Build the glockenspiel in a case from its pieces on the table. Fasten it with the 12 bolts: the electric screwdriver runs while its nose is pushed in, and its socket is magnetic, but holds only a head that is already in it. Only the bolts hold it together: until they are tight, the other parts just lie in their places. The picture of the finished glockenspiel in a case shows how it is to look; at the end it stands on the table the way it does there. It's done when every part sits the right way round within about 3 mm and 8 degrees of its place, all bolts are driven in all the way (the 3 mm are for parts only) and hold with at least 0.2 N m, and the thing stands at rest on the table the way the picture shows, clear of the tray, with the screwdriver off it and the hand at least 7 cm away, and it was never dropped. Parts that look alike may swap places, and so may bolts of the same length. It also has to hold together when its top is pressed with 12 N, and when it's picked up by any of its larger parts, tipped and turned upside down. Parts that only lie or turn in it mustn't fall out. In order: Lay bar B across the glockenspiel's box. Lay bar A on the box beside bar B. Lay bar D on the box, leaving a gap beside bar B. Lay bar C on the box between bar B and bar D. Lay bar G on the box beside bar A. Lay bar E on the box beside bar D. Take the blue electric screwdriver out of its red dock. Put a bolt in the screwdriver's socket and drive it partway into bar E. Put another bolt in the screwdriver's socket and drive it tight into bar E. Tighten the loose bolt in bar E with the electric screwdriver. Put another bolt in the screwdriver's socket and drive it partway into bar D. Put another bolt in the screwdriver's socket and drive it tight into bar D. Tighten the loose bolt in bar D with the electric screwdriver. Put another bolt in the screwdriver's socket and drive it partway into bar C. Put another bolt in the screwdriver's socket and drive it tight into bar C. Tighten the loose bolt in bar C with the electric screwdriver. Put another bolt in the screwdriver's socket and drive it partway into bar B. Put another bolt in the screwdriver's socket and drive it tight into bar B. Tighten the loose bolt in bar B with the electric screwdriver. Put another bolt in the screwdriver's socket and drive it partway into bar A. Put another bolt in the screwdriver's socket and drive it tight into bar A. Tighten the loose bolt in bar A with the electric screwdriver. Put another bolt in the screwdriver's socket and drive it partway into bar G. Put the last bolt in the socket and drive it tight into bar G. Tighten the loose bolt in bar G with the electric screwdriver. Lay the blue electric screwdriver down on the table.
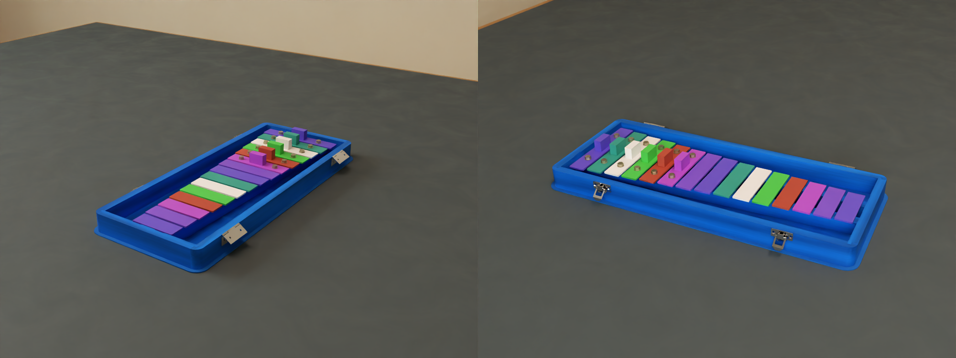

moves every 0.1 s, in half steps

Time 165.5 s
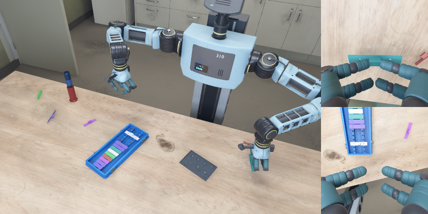C542 R459690490502600499421503561023t519480609i519519609m481520609r481481609e444651562 L608725413517598494512504599013t519515608i519486608m481491605r481509605e669661448

B499461500
B499453500
R500500504500500500500 B500447500
R501500502 B500442500
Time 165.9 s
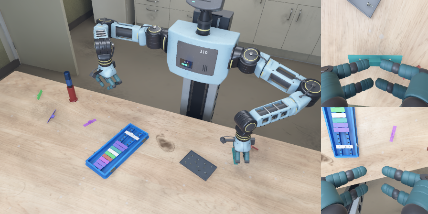C542 R440691499502600498421503561023t519480609i519519609m481520609r481481609e426651571 L589725422518598494512504599013t519515608i519486608m481491605r481509605e651661457

B499438501
B499436501
B499436500
L501498502 B500437500
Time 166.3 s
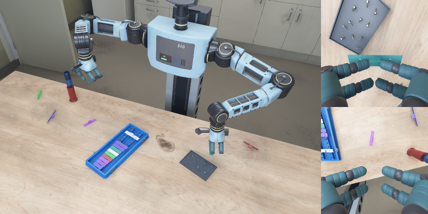C542 R415691511502600498421503561023t519480609i519519609m481520609r481481609e401651583 L564725434518598494512504599013t519515608i519486608m481491605r481509605e626661469

B500440500
B499444500
B499450500
B500458500
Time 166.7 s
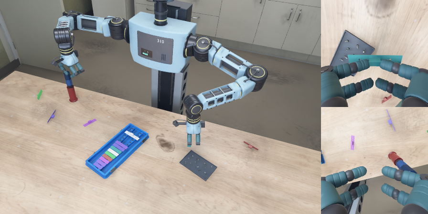C542 R392691521503600498421503561023t519480609i519519609m481520609r481481609e379651593 L541725445518598494512504599013t519515608i519486608m481491605r481509605e603661480

B500467500
B500476500
B500485500
hold
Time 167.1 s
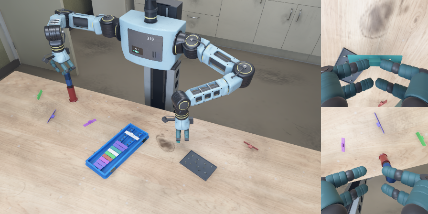C542 R382691526503600498421503561023t519480609i519519609m481520609r481481609e368651598 L530725449518598494512504599013t519515608i519486608m481491605r481509605e593660485

hold
hold
hold
hold
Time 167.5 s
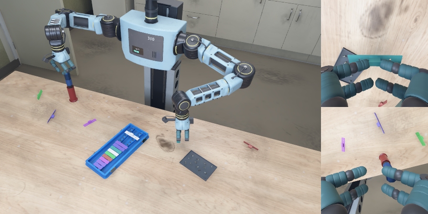C542 R383691526502600499421503561023t519480609i519519609m481520609r481481609e368651598 L531725449518598494512504599013t519515608i519486608m481491605r481509605e593660484

hold
hold
hold
hold
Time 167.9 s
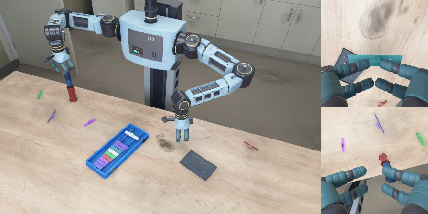C542 R382691526502600499421503561023t519480609i519519609m481520609r481481609e368651598 L531725449518598494512504599013t519515608i519486608m481491605r481509605e593661484

hold
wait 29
L501494502
L497476503500498500500
L487464506500492500500
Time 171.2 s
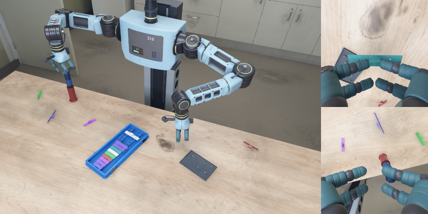C542 R382691526502600499421503561023t519480609i519519609m481520609r481481609e368651598 L531724449518598494512504599013t519515608i519486608m481491605r481509605e593660485

L465470514500480500500
L442486522500470500500
L425500528500462500500
L418510531500456500500
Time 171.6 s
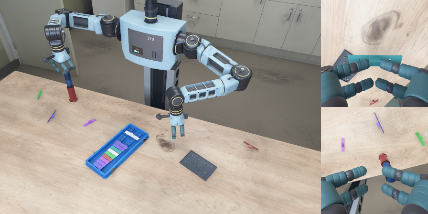C542 R382691526502600499421503561023t519480609i519519609m481520609r481481609e368651598 L523720452519598496497504600013t519515608i519486608m481491605r481509605e588663480

L417514534500454500500
L415514535498454501500
L415514535499456503500
L414514533499456503500
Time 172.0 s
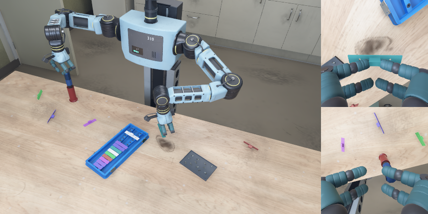C542 R382691526502600499421503561023t519480609i519519609m481520609r481481609e368651598 L510723458519598501471504596013t519515608i519486608m481491605r481509605e577669473

L416514532499456503500
L416514532498456501500
L416514532498456501500
L416514532500456500500
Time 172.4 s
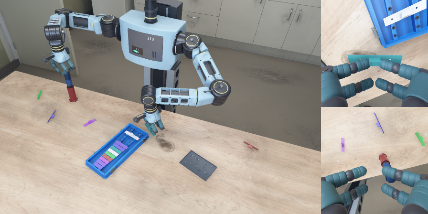C542 R382691526502600499421503561023t519480609i519519609m481520609r481481609e368651598 L496725463518598506448505585013t519515608i519486608m481491605r481509605e564675469

L418514531501456502500
L418516531499456503500
L419524531499456503500
L429534528498462501500
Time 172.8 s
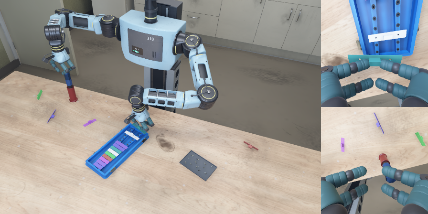C542 R382691526502600499421503561023t519480609i519519609m481520609r481481609e368651598 L483728468516598510428505569013t519515608i519486608m481491605r481509605e552680467

L455544521498474501500
L477546513
L494534505
hold
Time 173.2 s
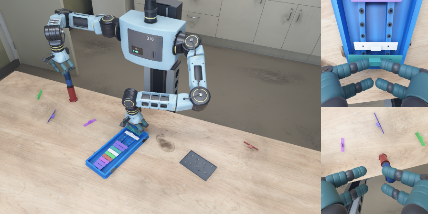C542 R382691526503600498421503561023t519480609i519519609m481520609r481481609e368651598 L477735471515598512421505561013t519515608i519486608m481491605r481509605e546683468

hold
hold
hold
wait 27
L503504503502500499500i500506497
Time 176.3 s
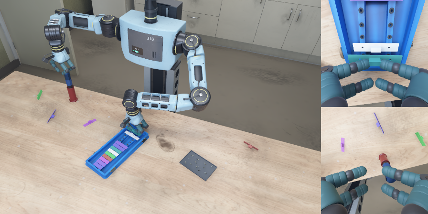C542 R382691526503600498421503561023t519480609i519519609m481520609r481481609e368651598 L477736471515598511421505561013t519515608i519486608m481491605r481509605e546684469

L503512507505500497500
L504520509507500497500
L503522507
L504518505
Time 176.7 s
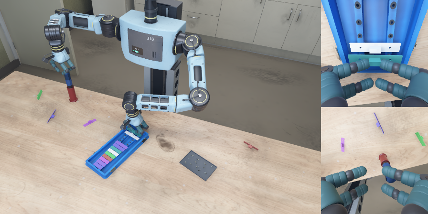C542 R382691526503600498421503561023t519480609i519519609m481520609r481481609e368651598 L477739472516598514421504561013t519515608i519486608m481491605r481509605e546685469

hold
hold
hold
hold
hold
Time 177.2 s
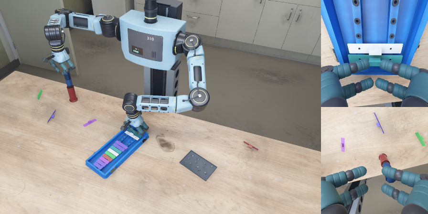C542 R382691526503600498421503561023t519480609i519519609m481520609r481481609e368651598 L477740472517598515421504561013t519515608i519486608m481491605r481509605e546685469

Le497492495
hold
hold
hold
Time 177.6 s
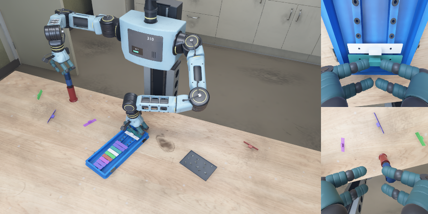C542 R382691526503600498421503561023t519480609i519519609m481520609r481481609e368651598 L477740472517598515421504561013t519515608i519486608m481491605r481509605e546684469

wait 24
L503500501
L503502501
L503504501
hold
hold
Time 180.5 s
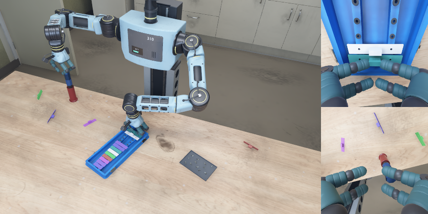C542 R382691526503600498421503561023t519480609i519519609m481520609r481481609e368651598 L478741472517598515421504561013t519515608i519486608m481491605r481509605e546684469

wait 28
Li500505497
Lt500499499i500502499
Lt500501500i500499500m500499500r500501500
Lt500503500i500497500m500497500r500503500
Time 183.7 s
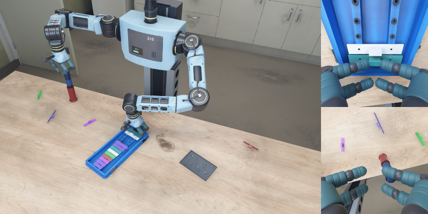C542 R382691526503600498421503561023t519480609i519519609m481520609r481481609e368651598 L478741472517598515421504561015t519516608i519485609m481491605r481509605e546684469

Lt500505500i500495500m500495500r500505500
hold
Lt500501500m500494501r500506501
Lm500494502r500505502
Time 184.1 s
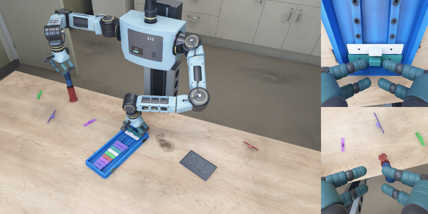C542 R382691526503600498421503561023t519480609i519519609m481520609r481481609e368651598 L478741472517598515421504561023t519520608i519481609m481486606r481514606e546684469

Lt500500501m500495503r500505503
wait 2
Lm500499501
Lr500501501
hold
Lm500499500
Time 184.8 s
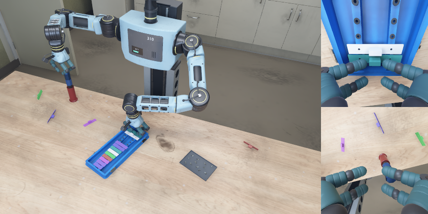C542 R382691526503600498421503561023t519480609i519519609m481520609r481481609e368651598 L478741472517598515421504561024t519520609i519480609m481481609r481519609e546684469

Le496490495
hold
hold
hold
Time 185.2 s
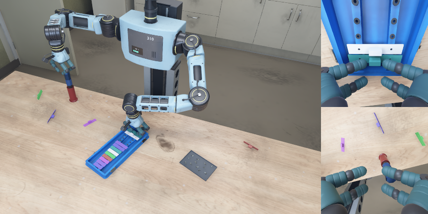C542 R382691526503600498421503561023t519480609i519519609m481520609r481481609e368651598 L478741472517598515421504561024t519520609i519480609m481480609r481520609e546683468

hold
hold
hold
hold
hold
hold
hold
hold
hold
hold
hold
hold
hold
hold
hold
L503500501
hold
hold
hold
hold
hold
hold
hold
hold
Lt500500499
hold
hold
hold
Lt500500501
hold
hold
hold
hold
hold
hold
hold
hold
hold
hold
hold
hold
hold
Lt500501500
hold
hold
hold
hold
hold
hold
hold
Lt500499500
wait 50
L503482501
L504460500500498500500t500503500i500497500m500497500r500504500
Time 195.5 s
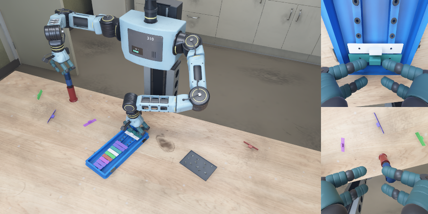C542 R382691526503600498421503561023t519480609i519519609m481520609r481481609e368651598 L478740472516598515421504561024t519520609i519480609m481480609r481520609e546683468

L524440495502484499500
L553434491502468499500t500503500r500503500
L586448487504448498500
L612470481505432497500
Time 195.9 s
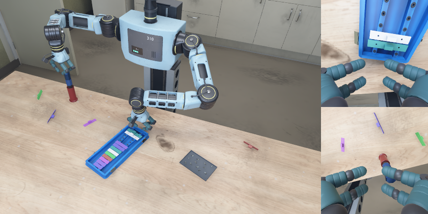C542 R382691526503600498421503561023t519480609i519519609m481520609r481481609e368651598 L487730471513597518410504544030t519523609i519477609m481477609r481523609e554679468

L629488478505422497500
L637496477505418497500
L639498478505416497500
L639498478506416499500
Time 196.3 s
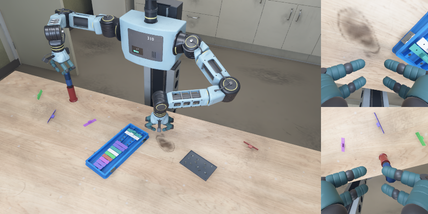C542 R382691526503600498421503561023t519480609i519519609m481520609r481481609e368651598 L509729469503597525400503499030t519523609i519477609m481477609r481523609e577674475

L637498477506416499500
L635496477506416499500
L635498477506416499500
L637498477504416500500
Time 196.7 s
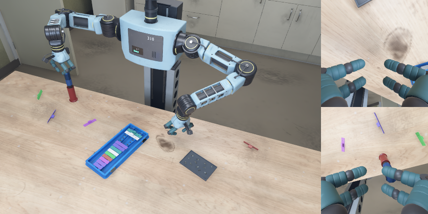C542 R382691526503600498421503561023t519480609i519519609m481520609r481481609e368651598 L531729466490596527412504452030t519523609i519477609m481477609r481523609e596661489

L636500475503416503500
L634498476503416503500
L635498477503416503500
L635498477502418504500e522434576
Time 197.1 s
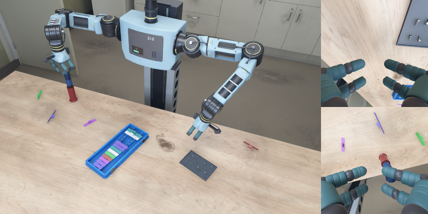C542 R382691526503600499421503561023t519480609i519519609m481520609r481481609e368651598 L552729463476595521445504417030t519523609i519477609m481477609r481523609e605645503

L637498477502418504500
L635500477500416504500
L636500479500416504500
L634500480499416503500
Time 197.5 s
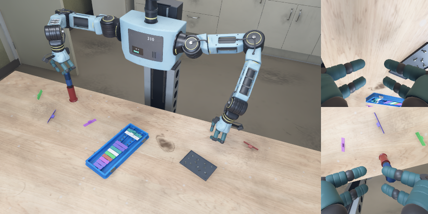C542 R382691526502600498421503561023t519480609i519519609m481520609r481481609e368651598 L573729460466594507489504401030t519523609i519477609m481477609r481523609e607637514

L633498478499416503500
L633500478499418503500e503492531
L633500478499418503500
L634500480497418503500
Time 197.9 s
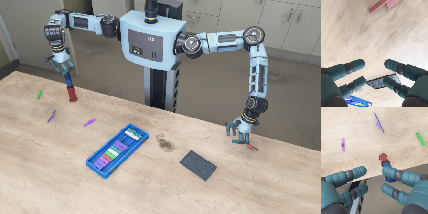C542 R382691526503600499421503561023t519480609i519519609m481520609r481481609e368651598 L593729455464593490536504407030t519523609i519477609m481477609r481523609e607635519

L632502481497418503500
L628508481496420502500
L597522486498438501500
L560538492497460499500
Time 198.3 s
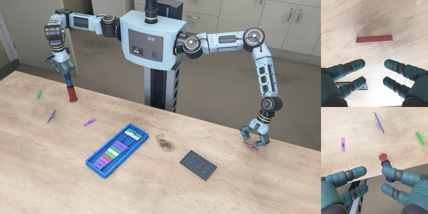C542 R382691526502600498421503561023t519480609i519519609m481520609r481481609e368651598 L611732452470592475571505430030t519523609i519477609m481477609r481523609e607636520

L528536498
hold
hold
hold
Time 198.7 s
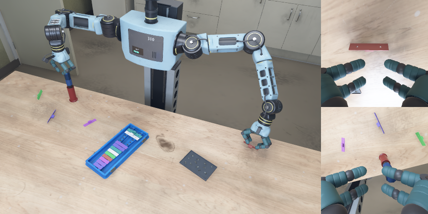C542 R382691526502600499421503561023t519480609i519519609m481520609r481481609e368651598 L613736451472592473574504433030t519523609i519477609m481477609r481523609e608638518

hold
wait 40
L498500501
L488510499
L477524497
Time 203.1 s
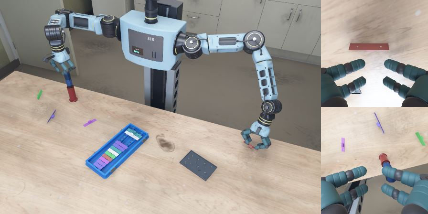C542 R382691526502600499421503561023t519480609i519519609m481520609r481481609e368651598 L613736451472592473574503433030t519523609i519477609m481477609r481523609e608639518

L475538498
L483544501498498501500
L494534507
L507518515
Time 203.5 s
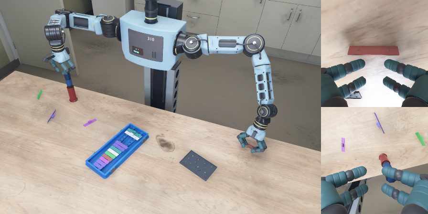C542 R382691526502600499421503561023t519480609i519519609m481520609r481481609e368651598 L610743451471592473575503434030t519523609i519477609m481477609r481523609e608641515

L511506519500500500500
L515500522
L516498521
L516498521
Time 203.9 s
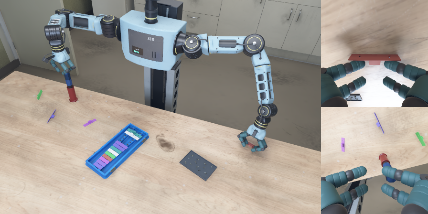C542 R382691526502600499421503561023t519480609i519519609m481520609r481481609e368651598 L612743454471592473575503434030t519523609i519477609m481477609r481523609e608641516

L511498515
L507498510
hold
hold
